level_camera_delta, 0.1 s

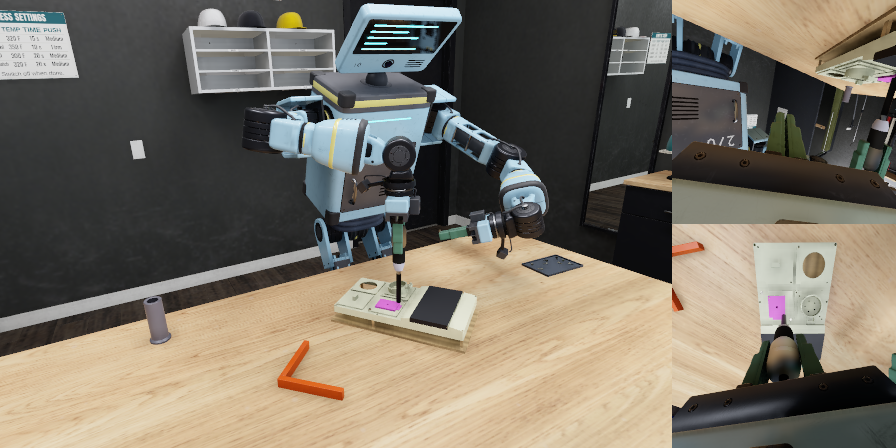R 128 334 849, 0 100 0, 26 0 97, 34. L 275 377 1015, -90 27 34, -37 -5 -93, 2. Base. Camera 1294, -2 31 95, 100 5 0

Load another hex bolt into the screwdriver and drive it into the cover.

R500504500500500500466 L480493491508493506499 B500500500
